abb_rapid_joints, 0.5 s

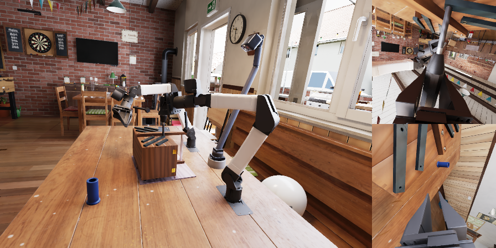R joints 4 27 69 53 41 29, 491 -125 209, 28 78 -56, 3 58 81, 22. L joints 50 -23 117 8 93 1, 320 0 297, 67 -72 -21, 73 68 -1, 34. Camera 474 923 483, -28 -93 -24, -96 27 7
T_ROB_R: MoveAbsJ [4.3,26.8,69.3,53.2,41.0,28.9], vmax, fine, tool0;
T_ROB_R: g_MoveTo 22.4;
T_ROB_L: MoveAbsJ [50.3,-22.6,116.7,8.0,93.1,1.1], vmax, fine, tool0;
T_ROB_L: g_MoveTo 34.2;

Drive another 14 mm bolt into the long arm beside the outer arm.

T_ROB_R: MoveAbsJ [-6.4,28.4,67.2,56.7,47.9,17.3], vmax, fine, tool0;
T_ROB_L: MoveAbsJ [50.3,-22.6,116.8,8.0,93.1,1.3], vmax, fine, tool0;
T_ROB_L: g_MoveTo 22.7;
